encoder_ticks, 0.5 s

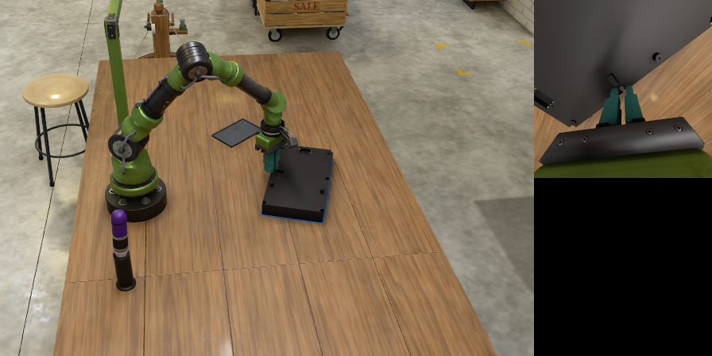R joints 22 33 39 109 -42 55 -115, 395 64 814, 0 0 -100, -74 -67 0, 13. Camera 143 -1389 1902, 13 78 -61, 99 -14 3
2298,2423,2490,3292,1565,2676,741,13

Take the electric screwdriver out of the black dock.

2301,2418,2493,3291,1568,2683,735,13
